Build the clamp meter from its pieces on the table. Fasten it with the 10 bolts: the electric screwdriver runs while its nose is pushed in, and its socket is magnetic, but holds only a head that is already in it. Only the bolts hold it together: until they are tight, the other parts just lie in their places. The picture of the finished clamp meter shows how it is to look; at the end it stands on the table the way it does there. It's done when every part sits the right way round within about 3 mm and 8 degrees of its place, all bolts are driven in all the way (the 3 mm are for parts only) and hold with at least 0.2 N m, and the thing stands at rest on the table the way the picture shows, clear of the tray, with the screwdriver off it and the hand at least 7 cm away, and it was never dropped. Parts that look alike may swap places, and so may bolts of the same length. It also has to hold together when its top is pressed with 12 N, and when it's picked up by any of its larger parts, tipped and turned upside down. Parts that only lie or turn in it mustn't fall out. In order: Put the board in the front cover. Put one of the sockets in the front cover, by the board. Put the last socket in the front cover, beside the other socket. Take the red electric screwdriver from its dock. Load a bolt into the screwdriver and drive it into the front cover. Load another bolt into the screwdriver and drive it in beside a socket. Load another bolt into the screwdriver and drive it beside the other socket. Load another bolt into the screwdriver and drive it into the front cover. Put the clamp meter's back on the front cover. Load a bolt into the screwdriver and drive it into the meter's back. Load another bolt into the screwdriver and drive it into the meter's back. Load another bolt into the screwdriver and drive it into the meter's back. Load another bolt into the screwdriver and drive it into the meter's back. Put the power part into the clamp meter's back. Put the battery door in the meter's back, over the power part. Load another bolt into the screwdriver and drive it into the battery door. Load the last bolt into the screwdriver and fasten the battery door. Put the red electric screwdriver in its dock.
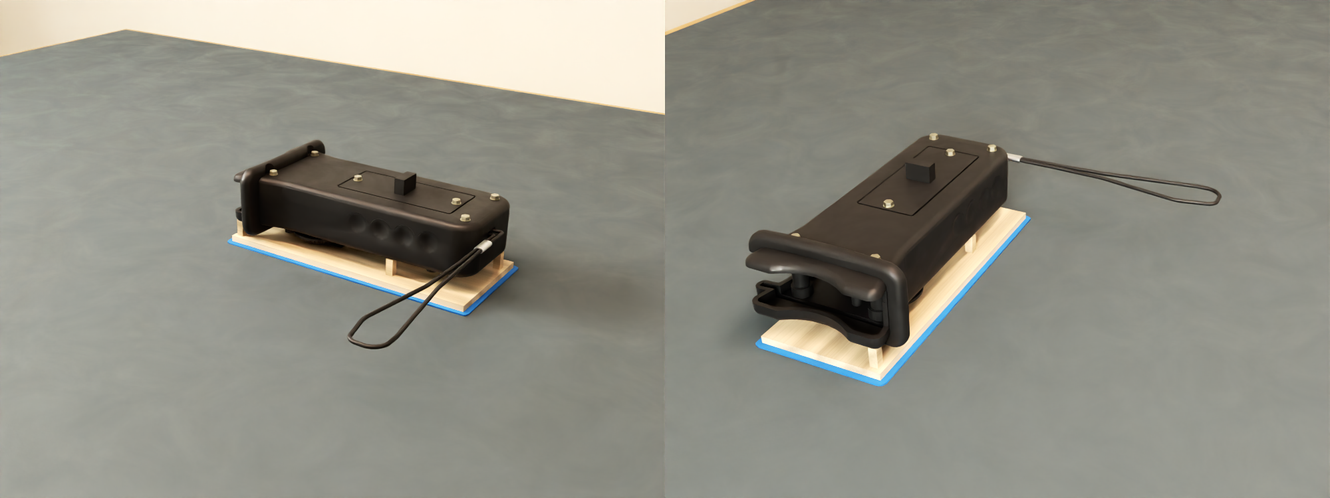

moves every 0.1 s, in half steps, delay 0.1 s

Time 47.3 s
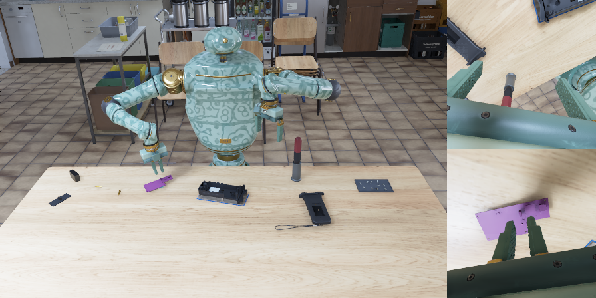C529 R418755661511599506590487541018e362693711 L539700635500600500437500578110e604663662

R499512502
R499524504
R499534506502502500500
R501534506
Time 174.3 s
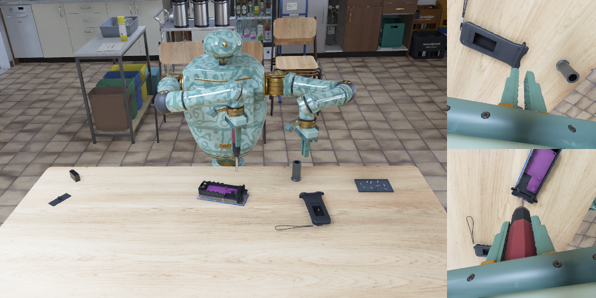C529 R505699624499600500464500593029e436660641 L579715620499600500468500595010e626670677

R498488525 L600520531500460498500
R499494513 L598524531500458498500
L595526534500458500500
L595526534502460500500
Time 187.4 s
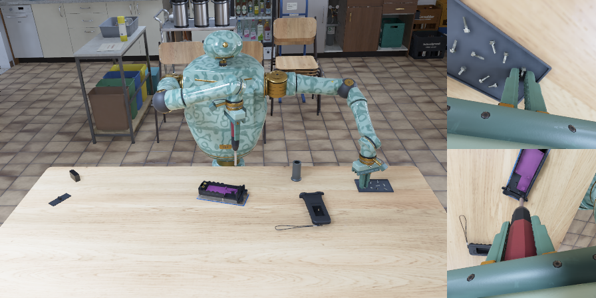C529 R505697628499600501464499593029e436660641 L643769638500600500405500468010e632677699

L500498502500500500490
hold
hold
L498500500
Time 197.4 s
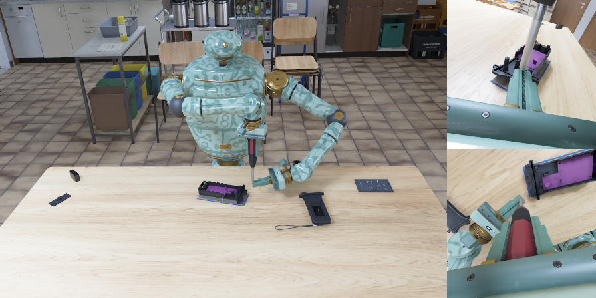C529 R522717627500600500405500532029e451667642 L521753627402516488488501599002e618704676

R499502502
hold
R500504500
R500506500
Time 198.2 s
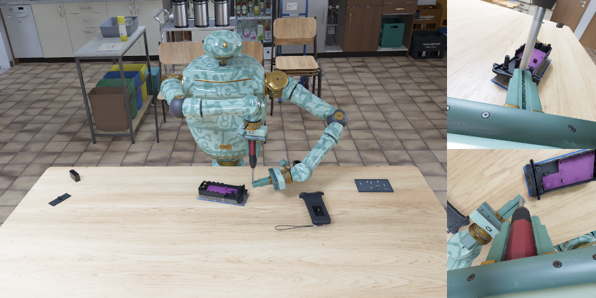C529 R522718627500600500405500532029e451667642 L521753627402517489488501599002e618703675

hold
R500500502
R500496502
hold
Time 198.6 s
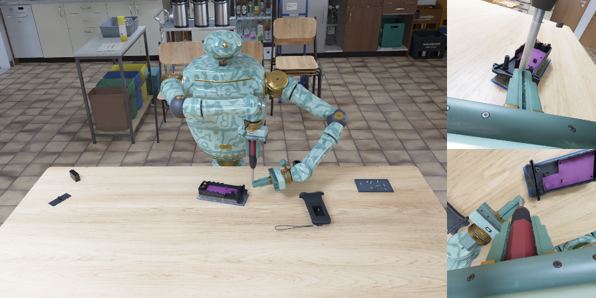C529 R522718627500600499405500532029e451667642 L521753627402517489489501599002e618703675

R500500502
hold
hold
hold
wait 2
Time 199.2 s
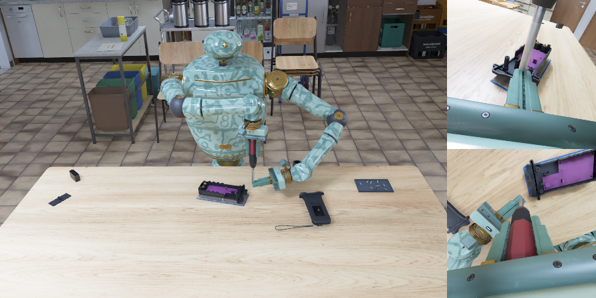C529 R522717627500600500405500532029e451667642 L521753627402517489488501599001e618703675

hold
hold
hold
hold
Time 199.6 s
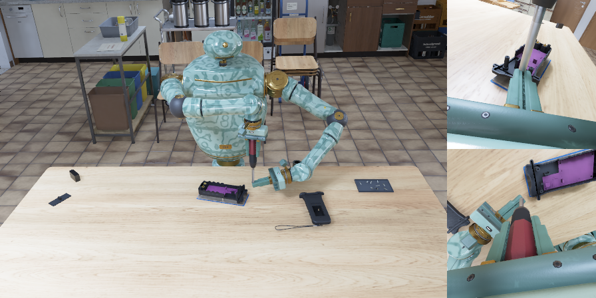C529 R522717627500600500405500532029e451667642 L521753627402517489488501599001e618703675

hold
hold
hold
hold
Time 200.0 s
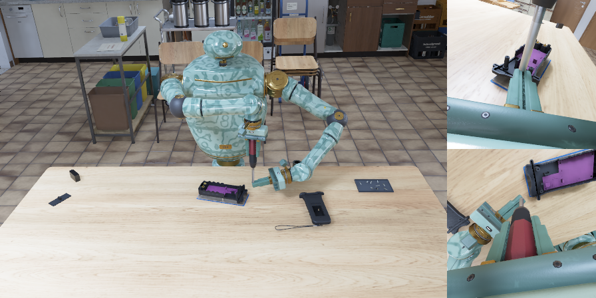C529 R522717627500600500405500532029e451667642 L521753627402517489488501599001e618703675

hold
hold
hold
hold
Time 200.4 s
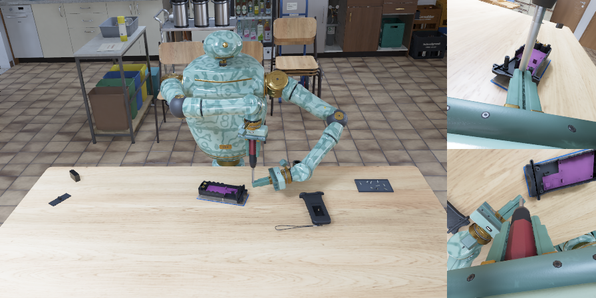C529 R522717627500600500405500532029e451667642 L521753627402517489488501599001e618703675

hold
hold
hold
hold
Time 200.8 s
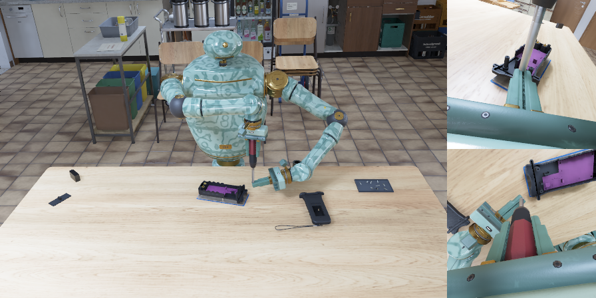C529 R522717627500600500405500532029e451667642 L521753627402517489488501599001e618703675

hold
hold
hold
hold
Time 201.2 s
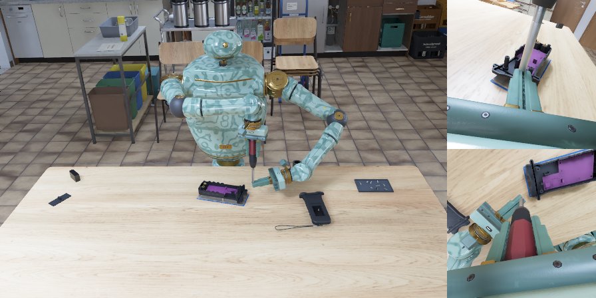C529 R522717627500600500405500532029e451667642 L521753627402517489488501599001e618703675

hold
hold
hold
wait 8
L498498500500500502514
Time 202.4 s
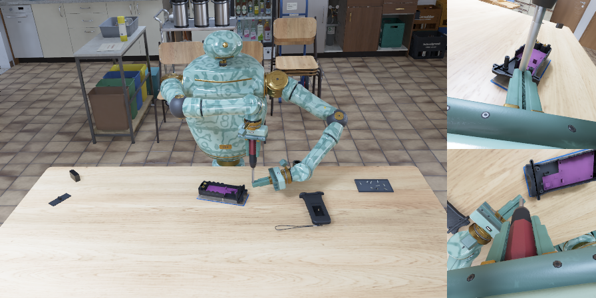C529 R522717627500600500405500532029e451667642 L521753627402517489488501599002e618703675

L498498500500500502513
hold
hold
L502500501
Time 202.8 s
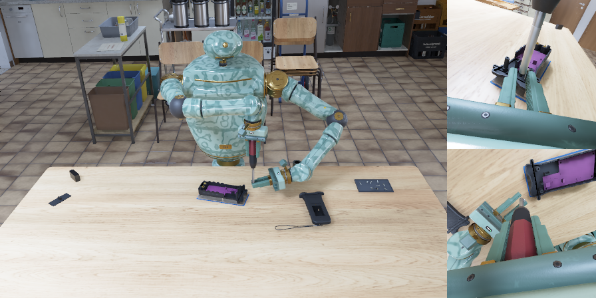C529 R522718627500600500405500532029e451667642 L521753627402516489489500599015e618704675

L505498503
L511498501502500500500
R495496503 L525496502510498498500
R485494506 L540492505521496495500
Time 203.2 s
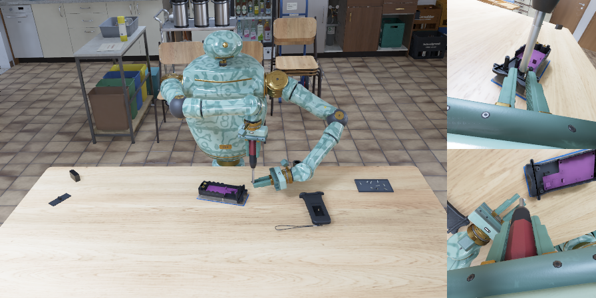C529 R522718627500600500405500532029e451667642 L524753627402517488488497599015e619702676

R466492512 L553492507541492492500
R447492517 L562494509559486490500
R439500519e438510493 L564498509571482489500
R441510519 L564500511577478487500
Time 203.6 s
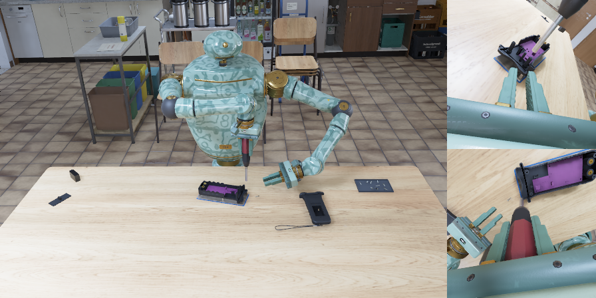C529 R512717630500600499405501532029e440668640 L537751628405529488476459588015e625692681

R456520513 L567498512577472485500
R471528509 L567496514577468485500
R486522503 L567496514575466486500
R496512501 L567498512573464486500
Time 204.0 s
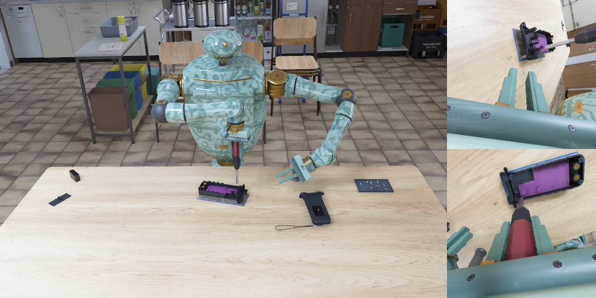C529 R505723632500600500405500532029e433672640 L552751631412547489453423543015e629682688

L566500510572460484500
L568500510570456485500
L569502512568452483500
L569504512566450484500
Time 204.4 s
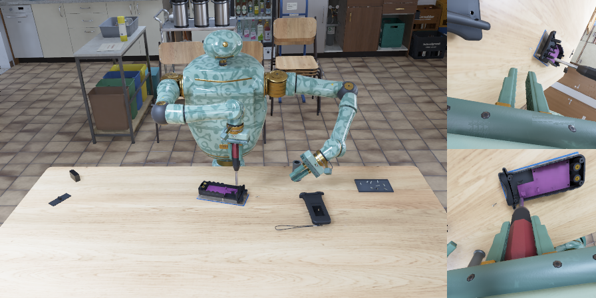C529 R505724632500600500405500532029e433672640 L567751633422562490440422481015e632677696

L568504510564448484500
L569504512562444483500
L571504511557442482500
L571502511555440482500
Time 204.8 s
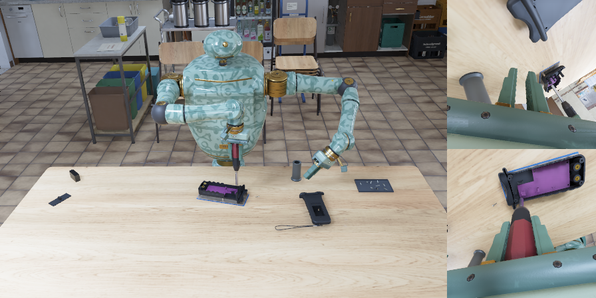C529 R505724632500600500405500532029e433672640 L583752635435576492452451427015e633675702

L572500509553436481500e501500522
L572500507549434482500
L573502503545432481500
L573504505542430479500
